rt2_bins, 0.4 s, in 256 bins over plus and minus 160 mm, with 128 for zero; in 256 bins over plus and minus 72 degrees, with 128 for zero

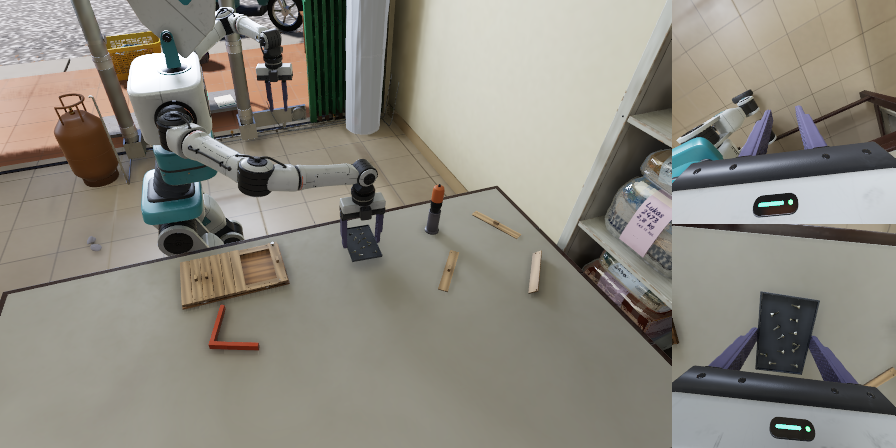R 524 -469 821, -1 0 -100, 100 -6 -1, 96. L 400 171 992, 1 0 -100, 95 -30 1, 43. Base. Camera 185 -1394 1761, 20 72 -66, 96 -28 -2

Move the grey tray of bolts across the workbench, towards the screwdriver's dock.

0 129 129 102 127 127 123 84 128 128 128 128 128 128 169 128 128 128
